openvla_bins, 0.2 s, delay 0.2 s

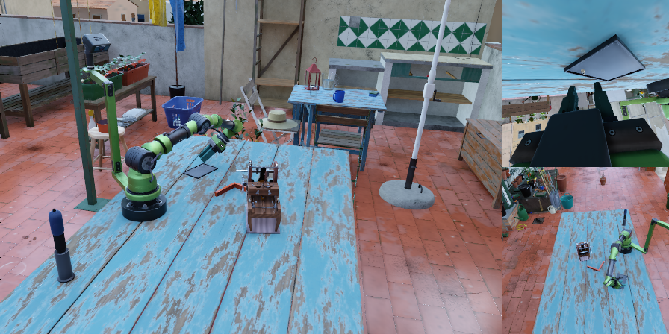R -234 -46 1981, -72 69 5, 33 40 -86, 30. Camera 811, 4 -92 -40

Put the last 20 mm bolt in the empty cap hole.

128 128 128 128 128 128 81
